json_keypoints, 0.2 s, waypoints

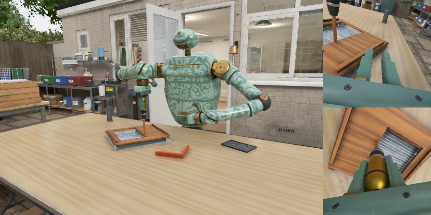R 509 -59 949, 0 1 -100, 98 18 1, 31. L 378 85 875, 0 -99 -14, -100 0 0, 18. Base. Camera 1456 730 1182, -80 -56 -19, -57 82 -2
{"right": {"points": [508.2, -59.3, 1068.6, 483.8, -63.2, 948.5, 533.6, -54.1, 948.8]}, "left": {"points": [378.3, 204.2, 891.8, 359.4, 85.4, 875.0, 397.1, 85.3, 875.1]}, "base": [0.0, 0.0, 0.000]}

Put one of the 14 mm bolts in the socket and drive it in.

{"right": {"points": [508.2, -59.3, 1061.1, 490.0, -62.6, 941.1, 527.0, -55.8, 941.2]}, "left": {"points": [378.5, 204.2, 891.5, 359.5, 85.4, 874.8, 397.2, 85.3, 874.9]}, "base": [-0.1, -0.2, 0.000]}
